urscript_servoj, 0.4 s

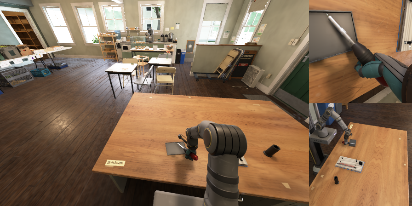R joints 2 32 2 113 -12 52 61, 365 -2 26, -59 36 -72, 31 -73 -61, 0, tips 30 55 86, 16 30 60, 5 29 59. Torso joints 505. Base. Camera 26 170 732, 80 11 -59, 13 -99 0
servoj([0.0286, 0.5667, 0.0291, 1.9723, -0.2079, 0.9042, 1.0711])
rq_move(255)
set_thumb([0.030, 0.055, 0.086])
set_index([0.016, 0.030, 0.060])
set_middle([0.005, 0.029, 0.059])
set_torso([0.505])
set_base([0.000, 0.000, 0.0000])

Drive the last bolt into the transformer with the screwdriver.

servoj([0.0250, 0.5727, 0.0290, 1.9586, -0.2084, 0.9133, 1.0745])
set_thumb([0.029, 0.062, 0.082])
set_index([0.018, 0.037, 0.045])
set_middle([0.006, 0.039, 0.046])
set_base([0.000, 0.000, -0.0001])
